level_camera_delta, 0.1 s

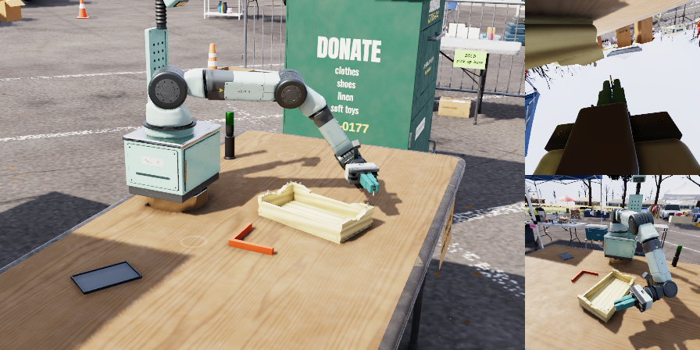R 345 661 1754, 21 11 -97, 98 0 21, 6. Camera 770, 1 34 94, 100 -2 0

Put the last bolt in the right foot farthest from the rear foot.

R502504500500500500494
